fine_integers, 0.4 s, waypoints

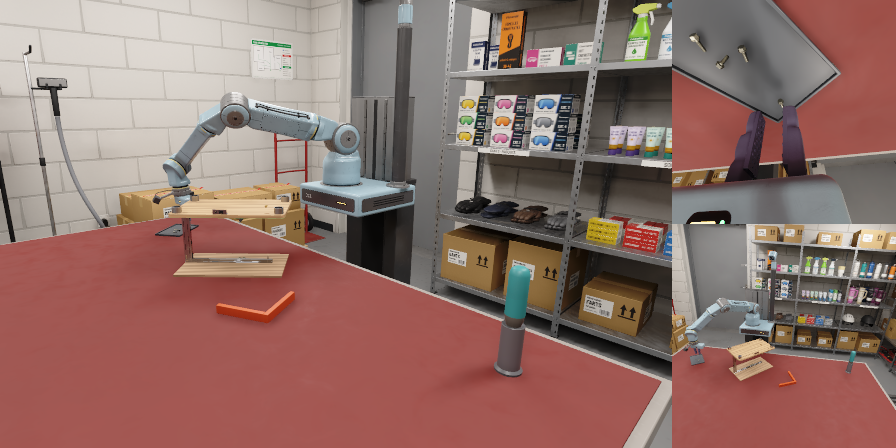R 541 -359 42, -8 2 -100, -1 -100 -2, 20. Base. Camera 1219 1221 450, -66 -71 -26, -73 68 1
54058,-35926,4173,-31219,121,1181,2027,0,0,0

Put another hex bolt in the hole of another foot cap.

54183,-36910,3483,-31349,267,1130,2029,2,-16,-3
